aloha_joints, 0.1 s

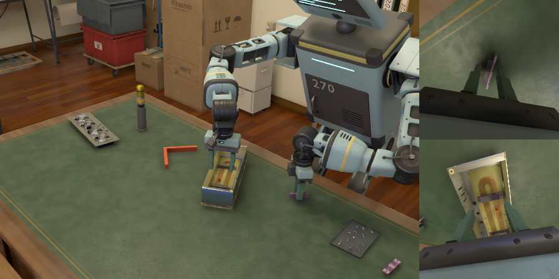R joints 114 17 -101 68 -88 79 19, 600 -105 105, 0 -1 -100, 54 -84 1, 57. L joints 78 28 -74 107 58 -96 31, 426 95 18, 0 0 -100, 66 75 0, 30. Torso joints 417. Base. Camera 1550 775 918, -62 -62 -48, -71 70 2
[1.369, 0.482, -1.297, 1.863, 1.012, -1.674, 0.550, 0.28, 1.981, 0.292, -1.760, 1.188, -1.531, 1.376, 0.329, 0.52, 0.417, 0.000, 0.000, 0.000]

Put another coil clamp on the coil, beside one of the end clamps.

[1.368, 0.484, -1.307, 1.858, 1.007, -1.661, 0.549, 0.28, 1.981, 0.292, -1.760, 1.187, -1.531, 1.376, 0.329, 0.52, 0.417, 0.000, 0.000, 0.000]
